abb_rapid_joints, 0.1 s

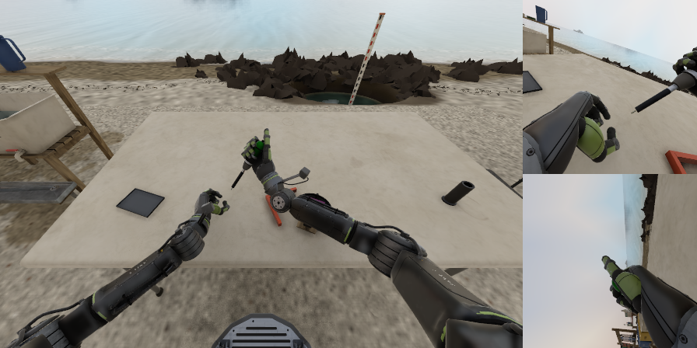R joints 46 18 -70 81 81 36 93, 580 53 266, 18 69 70, 98 -6 -19, 0, tips 67 95 80, 22 47 83, 5 36 71, -11 35 70, -28 43 74. L joints 12 37 -43 116 -22 -52 124, 506 134 57, 59 -58 -56, -75 -64 -14, 7, tips 18 -31 106, 18 -63 107, 7 -44 74, -10 -40 66, -21 -39 60. Torso joints 381. Base. Head 0 45. Camera 104 2 592, 71 0 -71, 0 -100 0
T_ROB_R: MoveAbsJ [46.0,18.2,-69.6,81.0,81.2,36.0,92.5], vmax, fine, tool0;
T_ROB_R: g_MoveTo 0.0;
T_ROB_R: Set_thumb [67.3,94.5,79.7];
T_ROB_R: Set_index [21.8,47.2,83.0];
T_ROB_R: Set_middle [5.3,36.0,70.8];
T_ROB_R: Set_ring [-11.4,34.6,69.8];
T_ROB_R: Set_little [-28.0,43.2,73.7];
T_ROB_L: MoveAbsJ [11.6,37.3,-43.4,115.9,-21.9,-52.0,124.5], vmax, fine, tool0;
T_ROB_L: g_MoveTo 7.2;
T_ROB_L: Set_thumb [17.6,-31.2,106.2];
T_ROB_L: Set_index [18.1,-62.9,107.4];
T_ROB_L: Set_middle [6.6,-43.7,73.9];
T_ROB_L: Set_ring [-9.9,-40.3,65.8];
T_ROB_L: Set_little [-21.4,-38.8,59.6];
Set_torso [380.6];
Set_base [0.0,0.0,0.0];
Set_head [0.0,45.0];

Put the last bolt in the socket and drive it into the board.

T_ROB_R: MoveAbsJ [44.2,26.0,-67.5,89.7,83.4,33.9,84.2], vmax, fine, tool0;
T_ROB_R: Set_thumb [63.8,95.9,79.8];
T_ROB_R: Set_index [21.8,47.2,81.8];
T_ROB_R: Set_middle [5.2,37.4,68.5];
T_ROB_R: Set_ring [-11.5,35.9,67.2];
T_ROB_R: Set_little [-27.9,43.1,72.4];
T_ROB_L: MoveAbsJ [22.1,38.5,-50.8,119.8,-6.4,-60.4,110.8], vmax, fine, tool0;
T_ROB_L: g_MoveTo 7.1;
T_ROB_L: Set_thumb [17.4,-31.0,106.2];
T_ROB_L: Set_index [18.0,-62.8,107.3];
T_ROB_L: Set_middle [5.8,-43.1,73.3];
T_ROB_L: Set_ring [-10.0,-40.0,65.4];
T_ROB_L: Set_little [-21.2,-38.8,59.7];
Set_base [0.1,-0.1,0.0];
